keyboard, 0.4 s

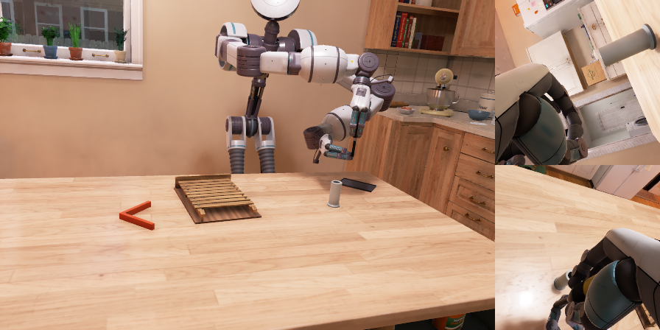R 438 269 1455, 1 99 14, -37 14 -92, 21, tips 22 39 152, 34 79 154, 9 81 154. L 439 372 1454, 83 7 -55, 54 17 83, 0, tips 26 -50 133, 28 -65 136, 9 -55 82. Base. Camera 539, 2 29 96, 100 -8 0

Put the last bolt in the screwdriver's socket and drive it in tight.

R> d1 r3 x15
